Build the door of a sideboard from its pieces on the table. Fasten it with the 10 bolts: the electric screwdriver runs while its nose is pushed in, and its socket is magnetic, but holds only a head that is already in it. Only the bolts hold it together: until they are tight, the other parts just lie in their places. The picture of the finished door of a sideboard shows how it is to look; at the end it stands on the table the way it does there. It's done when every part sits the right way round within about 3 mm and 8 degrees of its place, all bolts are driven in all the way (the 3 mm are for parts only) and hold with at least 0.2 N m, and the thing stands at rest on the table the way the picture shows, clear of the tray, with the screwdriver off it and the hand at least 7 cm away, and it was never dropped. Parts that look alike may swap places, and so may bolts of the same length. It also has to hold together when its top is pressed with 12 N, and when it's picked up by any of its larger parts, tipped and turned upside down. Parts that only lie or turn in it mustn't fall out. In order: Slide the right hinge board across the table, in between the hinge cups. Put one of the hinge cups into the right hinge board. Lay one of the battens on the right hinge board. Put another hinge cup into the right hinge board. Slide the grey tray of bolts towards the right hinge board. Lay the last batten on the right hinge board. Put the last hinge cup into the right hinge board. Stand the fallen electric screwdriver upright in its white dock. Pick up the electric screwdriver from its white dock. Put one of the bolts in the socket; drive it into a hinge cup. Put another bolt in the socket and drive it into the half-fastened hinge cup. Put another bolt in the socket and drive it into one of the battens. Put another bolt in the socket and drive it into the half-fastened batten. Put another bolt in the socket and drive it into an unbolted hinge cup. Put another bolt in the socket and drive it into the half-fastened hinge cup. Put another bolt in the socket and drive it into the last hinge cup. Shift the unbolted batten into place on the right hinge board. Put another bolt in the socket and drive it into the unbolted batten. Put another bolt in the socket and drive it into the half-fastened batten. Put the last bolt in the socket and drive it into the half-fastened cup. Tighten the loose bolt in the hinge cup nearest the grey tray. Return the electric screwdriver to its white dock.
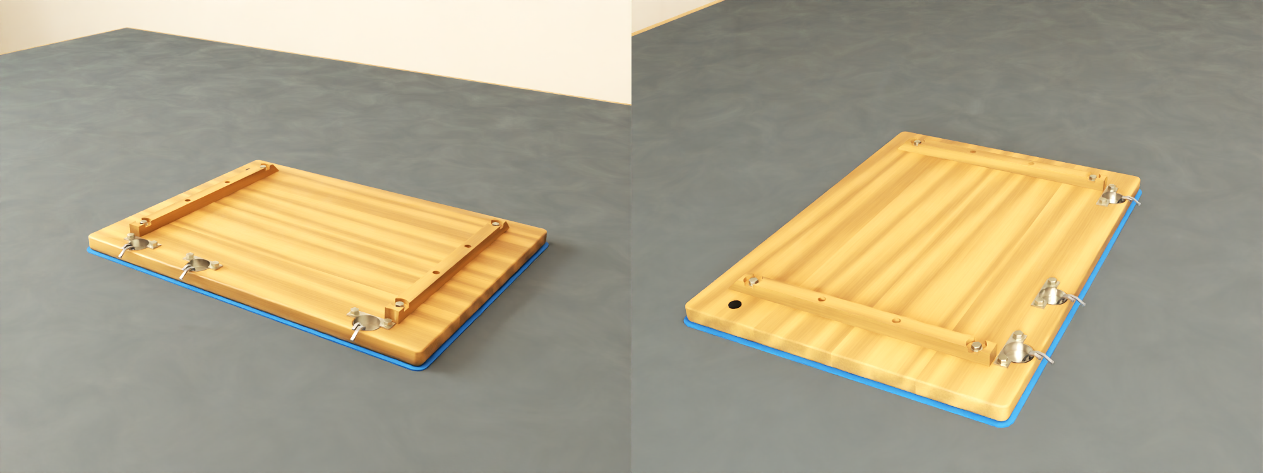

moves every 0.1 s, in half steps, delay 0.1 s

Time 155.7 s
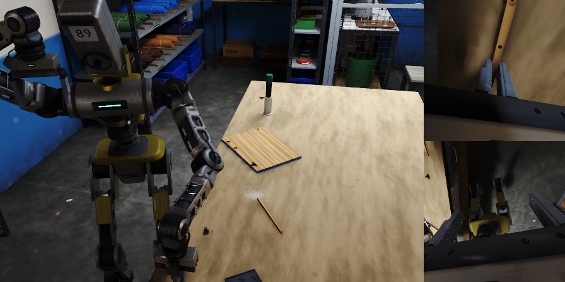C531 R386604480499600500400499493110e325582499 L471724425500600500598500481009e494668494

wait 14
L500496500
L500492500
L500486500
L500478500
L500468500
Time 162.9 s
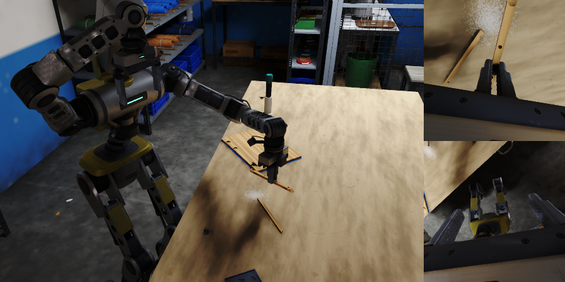C531 R451604487499600500434499425110e394583457 L550703520501600500566499575009e523665584

L510504589500450503500e510500586
L510508591502446501500
L510508591500446500500
L509510593500446500500
L509512593502446501500
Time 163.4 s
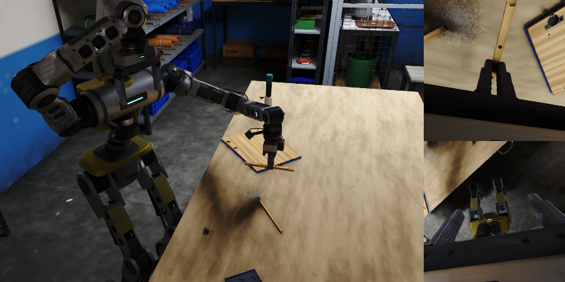C531 R451604487499600500434499425110e394583457 L553705545501600500521500598009e522666608

L509514593502446501500
L512514593499448502500e481480582
L510514586500450500500
L509514577500454500500
L507514565500462500500
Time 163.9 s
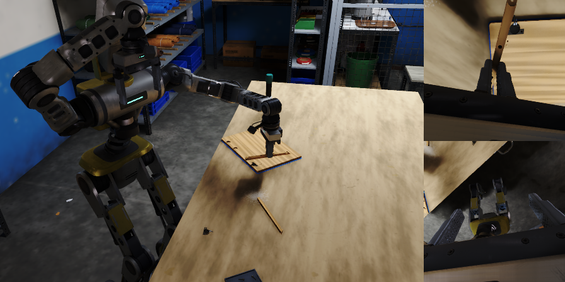C531 R451604487499600500434499425110e394583457 L555709567500600500477500597009e517663626

L505510552500470500500
L502508537502480501500
L500504524502488501500
L501502511500492500500
hold
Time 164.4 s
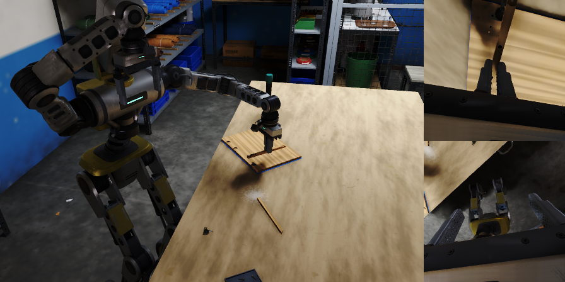C531 R451604487499600500434499425110e394583457 L555711578500600500456500590009e513658636

hold
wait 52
L504504501
L511508502
L523516499
L531522498
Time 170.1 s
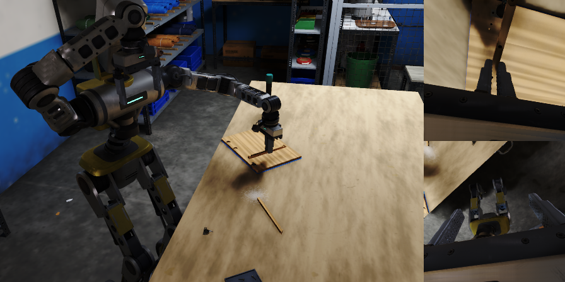C531 R451604487499600500434499425110e394583457 L557712578500600500456500590009e514659635

L535524499
L534522501
L524518500
L513514498
L506510500
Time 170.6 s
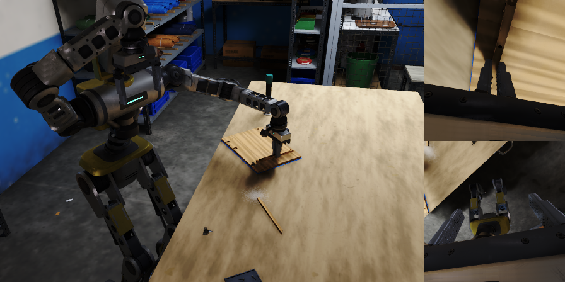C531 R451604487499600500434499425110e394583457 L565718578500600500456500590009e515663630

L501506498
L500504500500498500500
L500502500
hold
hold
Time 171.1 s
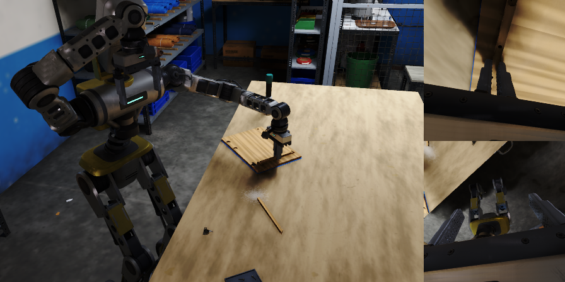C531 R451604487499600500434499425110e394583457 L566719578500600500455500589009e515664629

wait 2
L500504500
L500508500
L501508498
L503506500
L503506503
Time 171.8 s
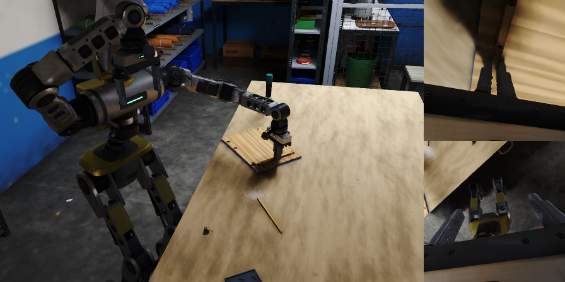C531 R450604487500600500434499425110e394583457 L566720578500600500455500589009e515664629

L502506504
L499506504
hold
L497504500
hold
L498506499
L500506497
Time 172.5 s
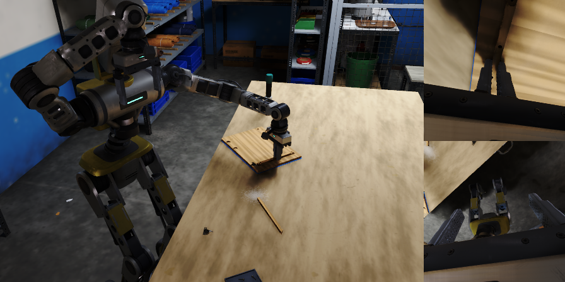C531 R451604487499600500434499425110e394583457 L565720578500600500455500589009e515664629

L501506498
hold
L503506500500496500500
L500506500500494500500
hold
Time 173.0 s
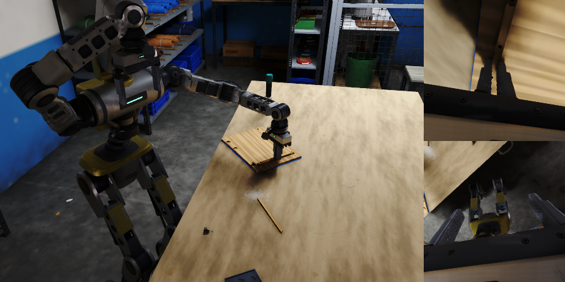C531 R450604487500600500434499425110e394583457 L566720578500600500454500589009e515664629

L500504500
L500504500500504500500
L500506500500510500500
hold
hold
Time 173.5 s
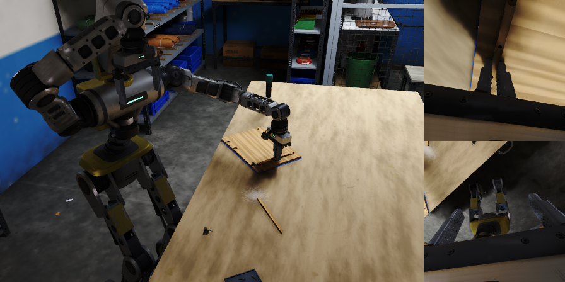C531 R450604487500600500434499425110e394583457 L566720578500600500456500590009e515664629

L500504500500500500500
L500504500500498500500
hold
hold
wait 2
Le488532489
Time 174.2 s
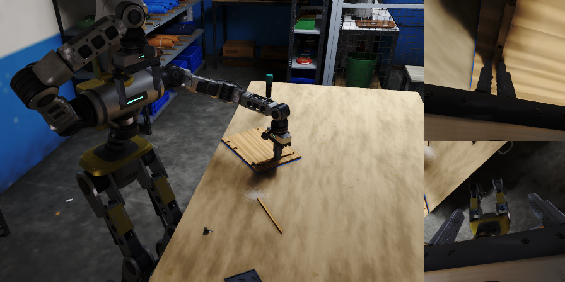C531 R450604487499600500434499425110e394583457 L566720578500600500455500589009e515664629

hold
hold
hold
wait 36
L500504500500500500515
L500502500500500500512
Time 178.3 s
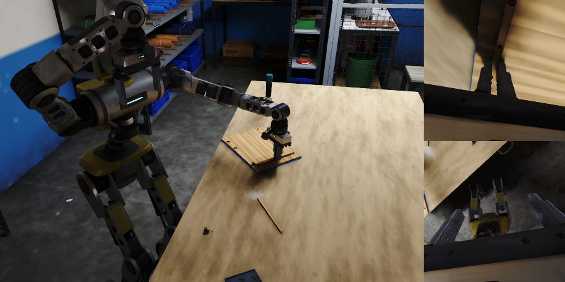C531 R450604487499600500434499425110e394583457 L566720578500600500455500589009e513668628

hold
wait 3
L500498500
L500494500
L500488500
L500480500
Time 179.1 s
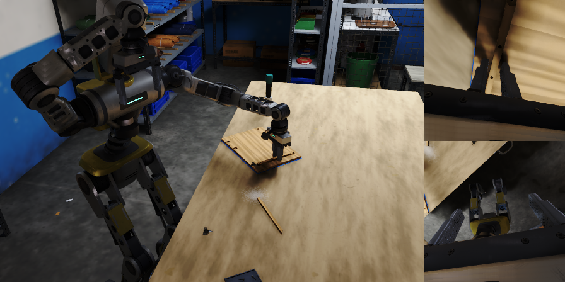C531 R451604487499600500434499425110e394583457 L566720578500600500455500589021e514668628

L498472499500500500505
L494466492
L488464484500502500500
L480466472500506500500
L469468460500508500508
